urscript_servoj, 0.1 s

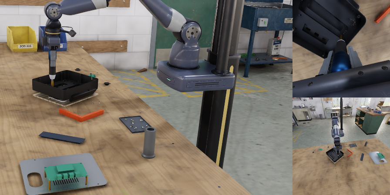R joints 3 63 42 0 74 -1, 691 -36 176, 2 0 -100, 5 100 0, 34. Torso joints 528. Base. Camera 1020 1720 664, -39 -86 -33, -92 39 8
servoj([0.0580, 1.0979, 0.7345, -0.0010, 1.2926, -0.0101])
rq_move(176)
set_torso([0.528])
set_base([0.000, 0.000, 0.0000])

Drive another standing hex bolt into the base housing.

servoj([0.0686, 1.0672, 0.7948, 0.0194, 1.2394, -0.0268])
rq_move(255)
